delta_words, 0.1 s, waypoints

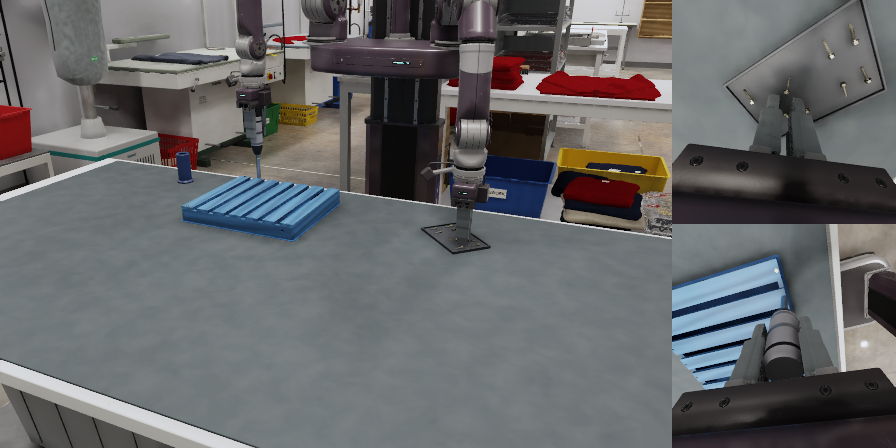R -220 360 1533, 0 100 0, 47 0 88, 33. L 285 503 1174, 0 100 0, 38 0 93, 12. Base. Camera 532, 0 38 92, 100 0 0

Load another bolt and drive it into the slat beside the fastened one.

R down 2 close 33 L up 1 near 1 tipaway 0 B500500500
